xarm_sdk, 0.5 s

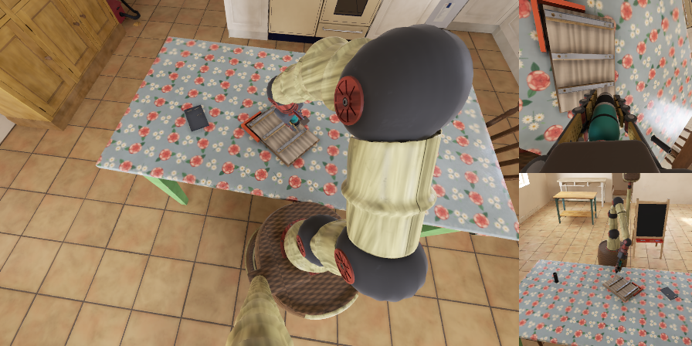R 494 -140 940, 19 -40 -90, 36 -82 44, 34. Base. Camera 32 172 1623, 38 -13 -91, -31 -95 0
arm.set_servo_cartesian([493.9, -140.0, 940.1, 153.7, -0.5, 23.9])
arm.set_gripper_position(216)
base.move(0.0, 0.0, 0.0)

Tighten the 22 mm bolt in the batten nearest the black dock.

arm.set_servo_cartesian([508.9, -167.7, 951.9, 162.8, -0.6, 22.1])
arm.set_gripper_position(8)
base.move(-0.1, -0.1, 0.0)
